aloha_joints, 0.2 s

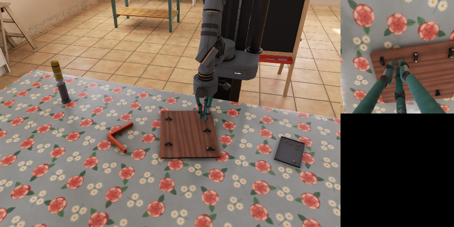R joints 10 -14 17 135 -5 34 29, 465 -1 46, -2 3 -100, 60 80 1, 18. Torso joints 647. Base. Camera 1396 147 766, -76 -25 -60, -31 95 -1
[0.176, -0.244, 0.288, 2.356, -0.085, 0.598, 0.511, 0.14, 0.647, 0.000, 0.000, 0.000]

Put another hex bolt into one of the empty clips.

[0.194, -0.235, 0.292, 2.360, -0.016, 0.589, 0.505, 0.14, 0.647, 0.000, 0.000, 0.000]
